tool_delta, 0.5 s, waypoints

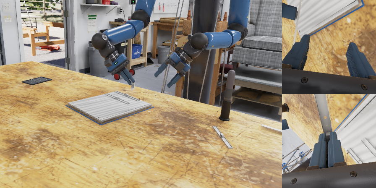R -29 336 1172, 64 77 -5, -77 64 -4, 7. L 116 315 1154, -62 79 4, 79 61 9, 68. Base. Camera 1244, 2 32 95, 100 -5 0

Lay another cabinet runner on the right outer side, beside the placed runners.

R456566496461488455493 L427599426479495474502 B500500500
